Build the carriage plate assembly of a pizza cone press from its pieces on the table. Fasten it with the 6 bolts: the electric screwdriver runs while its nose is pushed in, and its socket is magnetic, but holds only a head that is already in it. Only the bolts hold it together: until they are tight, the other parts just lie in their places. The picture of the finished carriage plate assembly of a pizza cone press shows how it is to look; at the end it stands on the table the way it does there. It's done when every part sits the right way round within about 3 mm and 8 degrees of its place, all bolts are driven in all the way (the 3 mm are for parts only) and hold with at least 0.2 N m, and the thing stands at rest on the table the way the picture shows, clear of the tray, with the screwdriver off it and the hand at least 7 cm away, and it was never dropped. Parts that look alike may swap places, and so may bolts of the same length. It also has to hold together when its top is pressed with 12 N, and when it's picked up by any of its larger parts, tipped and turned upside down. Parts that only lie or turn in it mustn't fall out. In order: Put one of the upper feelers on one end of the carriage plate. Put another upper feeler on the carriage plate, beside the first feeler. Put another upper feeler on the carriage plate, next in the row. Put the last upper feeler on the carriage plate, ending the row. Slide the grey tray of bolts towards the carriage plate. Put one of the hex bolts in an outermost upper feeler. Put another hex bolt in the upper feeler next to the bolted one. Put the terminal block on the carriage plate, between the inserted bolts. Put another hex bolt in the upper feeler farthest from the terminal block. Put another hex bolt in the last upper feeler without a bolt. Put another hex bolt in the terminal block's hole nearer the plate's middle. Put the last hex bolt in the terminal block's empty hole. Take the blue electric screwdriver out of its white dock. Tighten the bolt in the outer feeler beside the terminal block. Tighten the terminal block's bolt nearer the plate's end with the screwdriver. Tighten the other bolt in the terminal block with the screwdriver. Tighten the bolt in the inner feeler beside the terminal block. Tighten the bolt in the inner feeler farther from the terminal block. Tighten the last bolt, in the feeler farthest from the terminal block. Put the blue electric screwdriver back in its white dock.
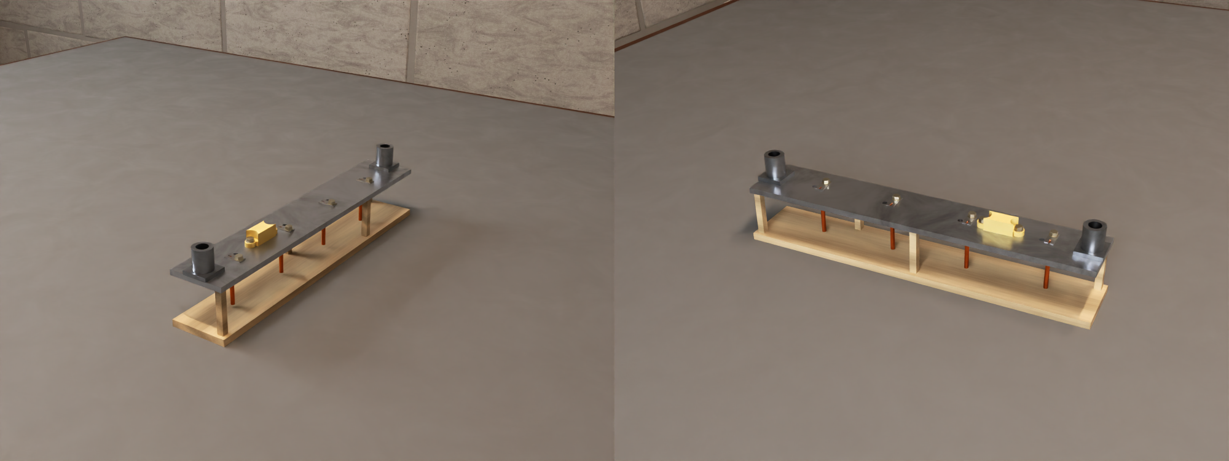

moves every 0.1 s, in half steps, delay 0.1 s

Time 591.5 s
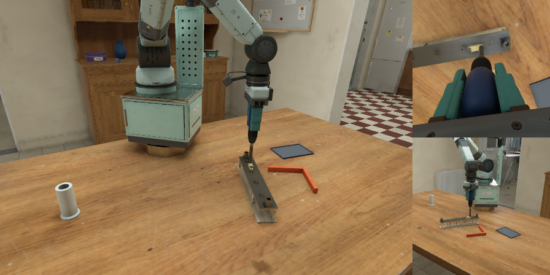C523 R539572439500600500493500600036e476461434

R500500504
R499500502
R499502502
R500504500
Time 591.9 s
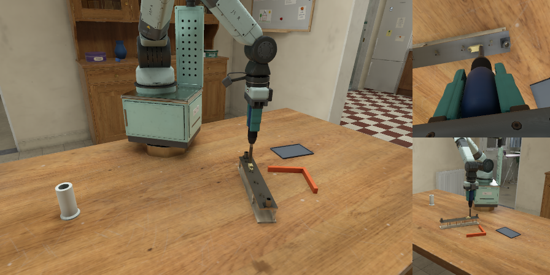C523 R539572439500600500493500600036e476461434

R502506501
hold
R500506500
hold
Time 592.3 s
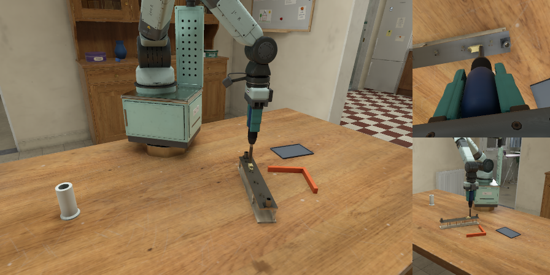C523 R539573439500600500493500600036e477461434

hold
hold
hold
hold
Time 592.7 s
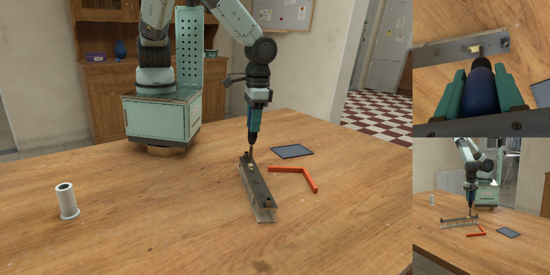C523 R539573439500600500493500600036e477461434

R499506502
hold
hold
R500504500
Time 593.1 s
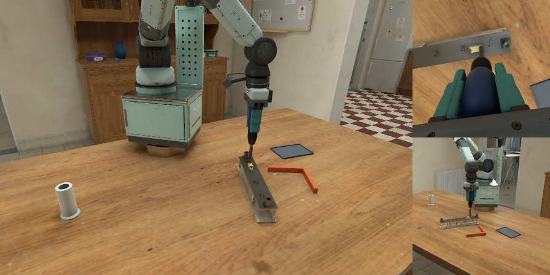C523 R539573439500600500493500600036e477461434

hold
hold
hold
R500506500
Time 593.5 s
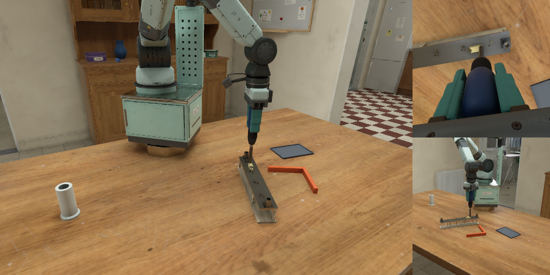C523 R539573439500600500493500600036e477461434

hold
hold
hold
hold
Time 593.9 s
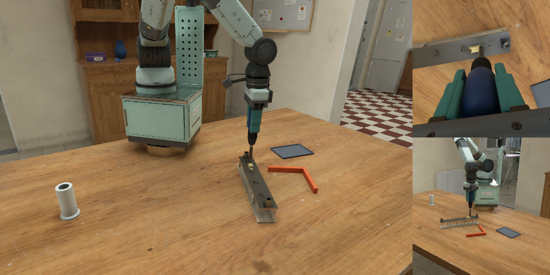C523 R539573439500600500493500600036e477462434

hold
hold
hold
R500506500
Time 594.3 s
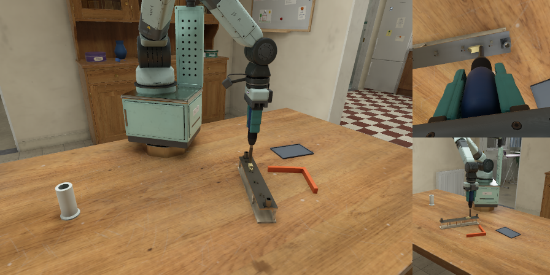C523 R539573439500600500493500600036e477462434

hold
hold
hold
hold
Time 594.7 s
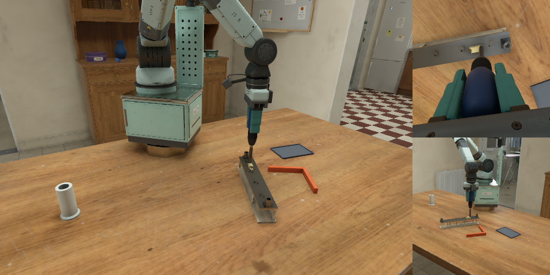C523 R539573439500600500493500600036e477462434

hold
R500506500
hold
hold
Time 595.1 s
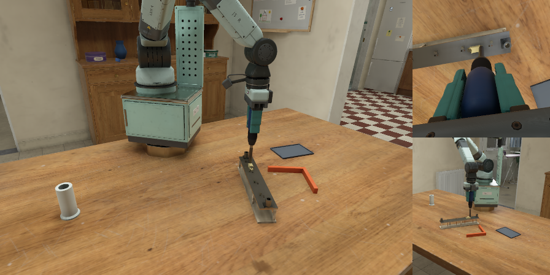C523 R539574439500600500493500600036e477462434

hold
hold
hold
hold
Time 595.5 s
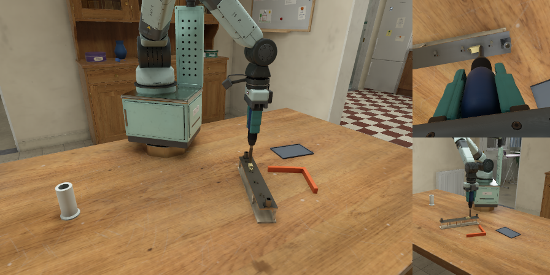C523 R539574439500600500493500600036e477462434

hold
hold
hold
hold
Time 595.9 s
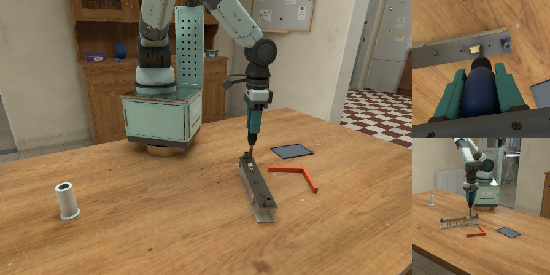C523 R539574439500600500493500600036e477462434

hold
hold
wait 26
R500502500500498500500
R500498500500494500500
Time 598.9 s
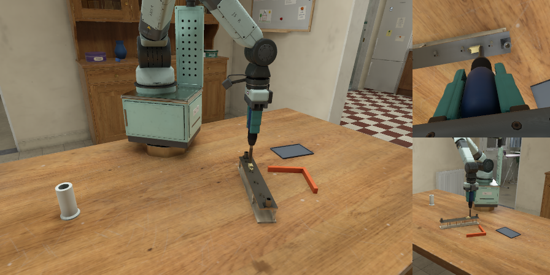C523 R539574439500600500493500600036e477462434

R500496500500492500500
R500494500
R500492500
R500490500
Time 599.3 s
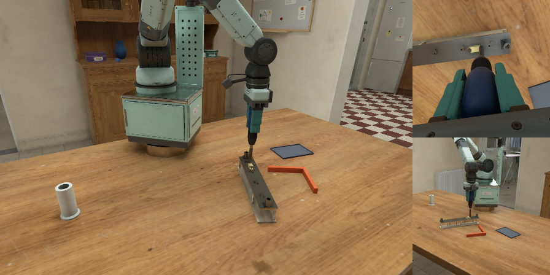C523 R539573439500600500489500599036e476462434

R500488500
R500490500
R499488497
R500484493
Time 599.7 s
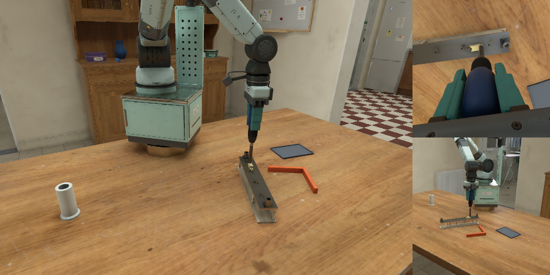C523 R539571439500600500489500599036e476461434

R501482487500502500500
R503486479500504500500
R503490474500504500500
R502496473500504500500
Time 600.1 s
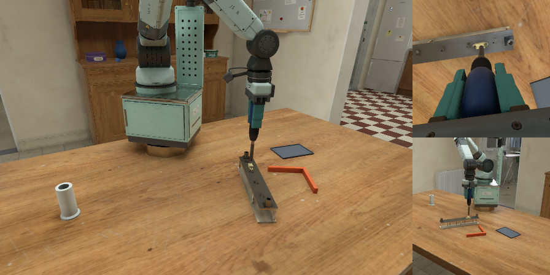C523 R539568435500600500491500600036e474460434

R501502478501504498500
R502506485
R501508491500502500500
R501508498
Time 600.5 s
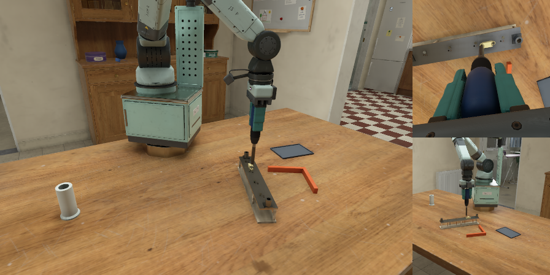C523 R539569431500600501493499600036e474462432

R500506500
hold
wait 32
R501500498
R499502497
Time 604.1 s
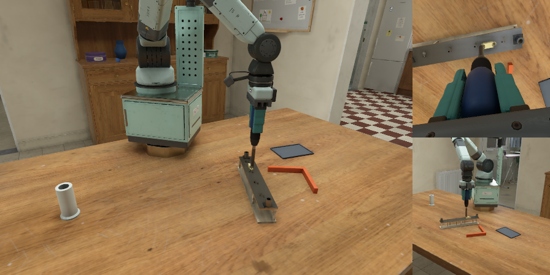C523 R539570431500600500493500600036e474463432

R498504499
R500504500
R502502501
R501502503
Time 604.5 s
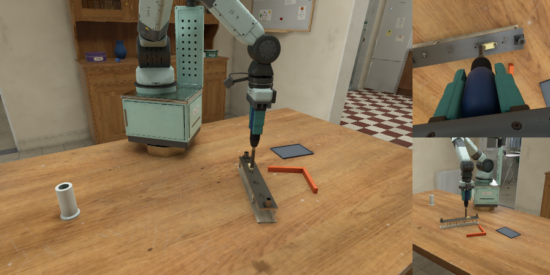C523 R539571431500600500493500600036e474463432

hold
hold
R499502502
hold
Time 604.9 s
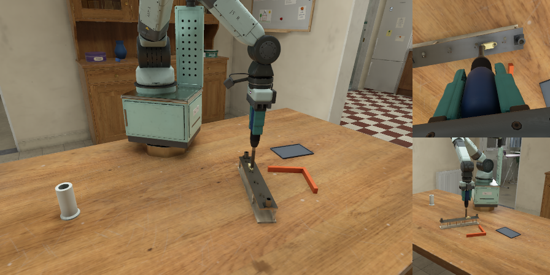C523 R539572431500600500493500600036e475463432

R500502504
hold
hold
R499502502
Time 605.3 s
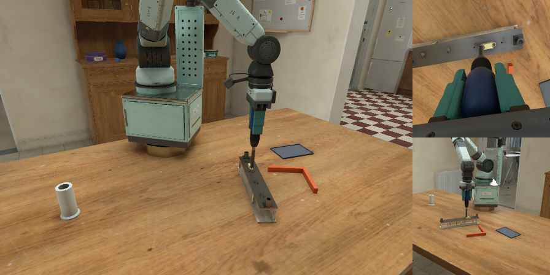C523 R539572432500600500493500600036e475463432

hold
R500502504
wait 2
R499500497
R500502496
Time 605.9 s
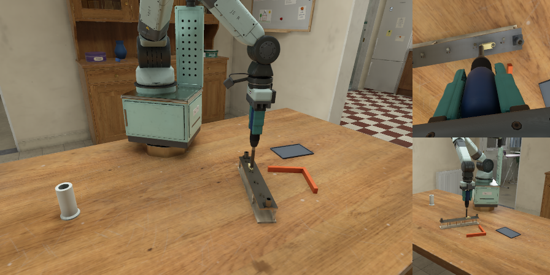C523 R539572432500600500493500600036e475463432

hold
R501502498
R500504500
R500506500
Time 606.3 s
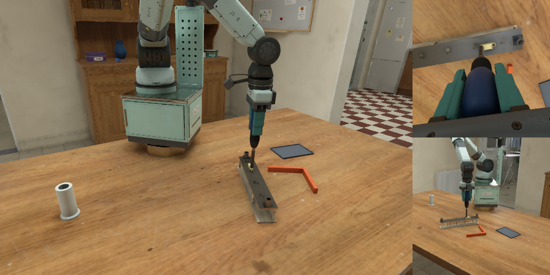C523 R539572432500600501493499600036e475463432

hold
hold
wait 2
R498506499
hold
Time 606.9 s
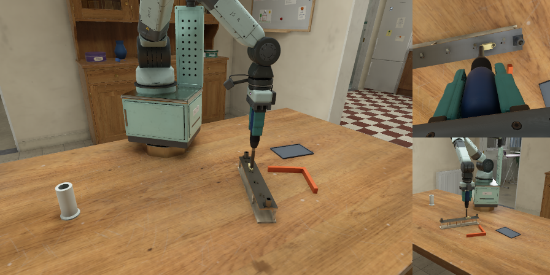C523 R539573432500600501493499600036e475463432

hold
hold
hold
R501506498
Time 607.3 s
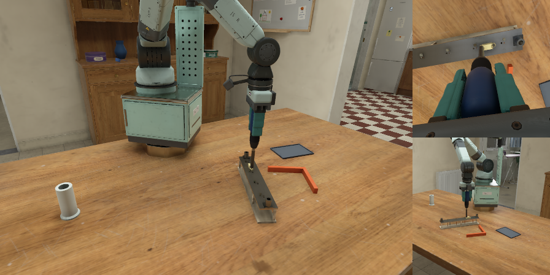C523 R539573432500600501493499600036e475463432

hold
hold
hold
R498506499
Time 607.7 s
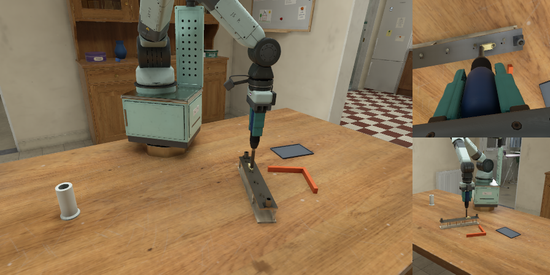C523 R539573432500600501493499600036e475464432

hold
hold
hold
hold
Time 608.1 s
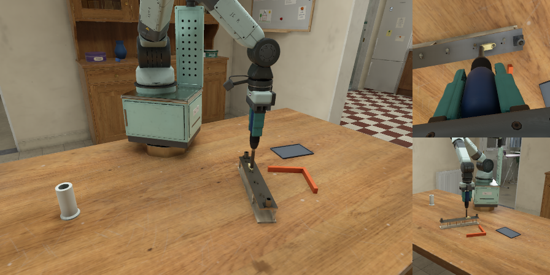C523 R539573432500600501493499600036e475464432

hold
hold
hold
R500506500
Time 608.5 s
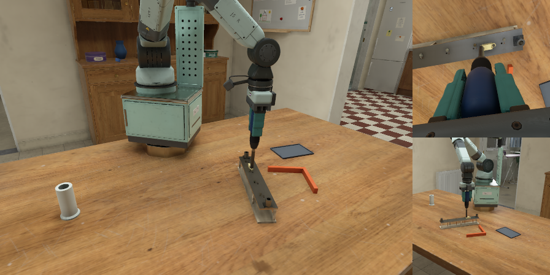C523 R539573432500600501493499600036e475464432

hold
hold
hold
hold
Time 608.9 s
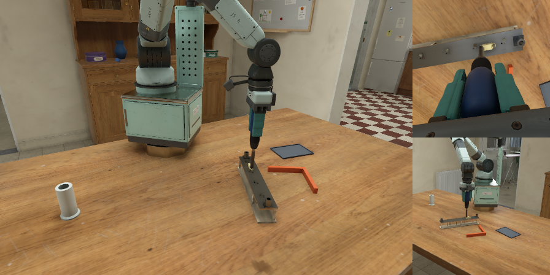C523 R539573432500600500493500600036e476464432

hold
hold
R500506500
hold
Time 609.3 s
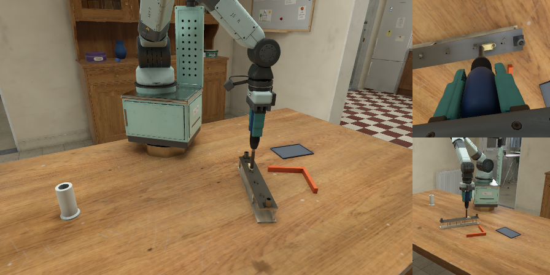C523 R539573432500600500493500600036e476464432

hold
hold
hold
R498506499
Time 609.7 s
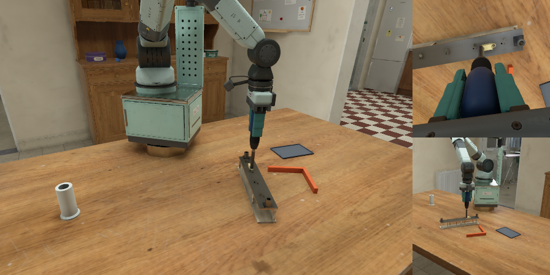C523 R539574432500600500493500600036e476464432

hold
hold
hold
hold
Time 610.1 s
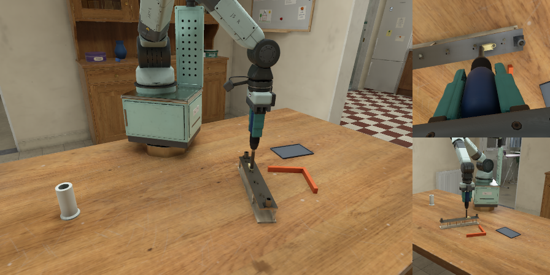C523 R539574432500600500493500600036e476464432

hold
hold
hold
hold
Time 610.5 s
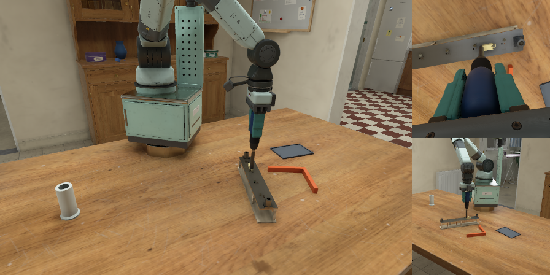C523 R539574432500600500492500600036e476464432

hold
hold
hold
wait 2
R500504500500498500500
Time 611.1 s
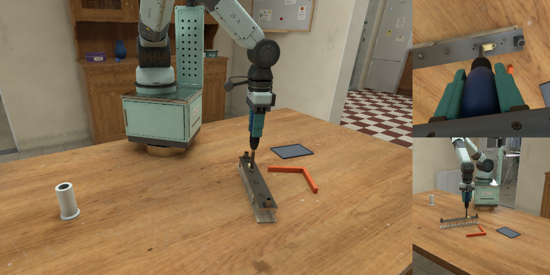C523 R539574432500600500493500600036e476464432

R500500500500494500500
R498498499500492500500
R498498499
R498498499
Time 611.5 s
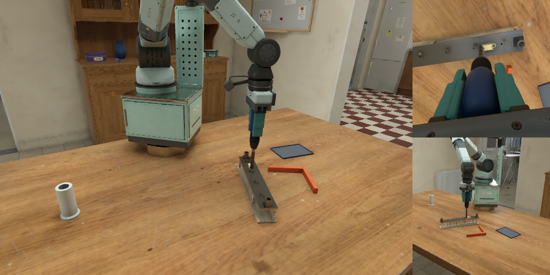C523 R539573432500600501489500599036e475464431

R500496500e495502497
R500492500
R500490500
R500488500
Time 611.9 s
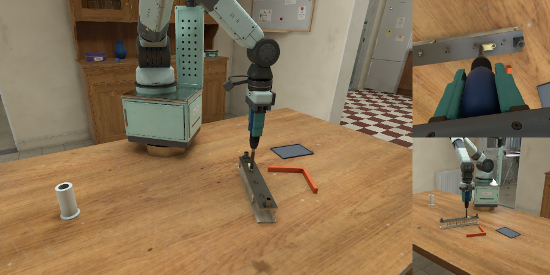C523 R539573432500600500489500599036e474464431

R500490500
R501488498
R499484497
R500482496500502500500
